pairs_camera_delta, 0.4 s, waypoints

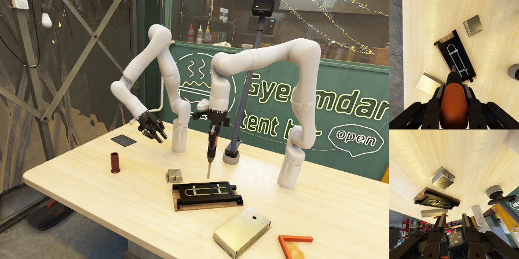R -168 38 1123, 63 77 13, 48 -52 71, 31. L 76 49 907, -8 90 42, 27 -38 88, 35. Camera 1484, 8 -91 -42

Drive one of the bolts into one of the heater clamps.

R: position x=-89 y=-11 z=+90 rotation rx=+8.8 ry=+1.3 rz=+14.4 grip=-8 | L: position x=+0 y=-1 z=+0 rotation rx=-0.1 ry=+0.0 rz=+0.0 grip=-10
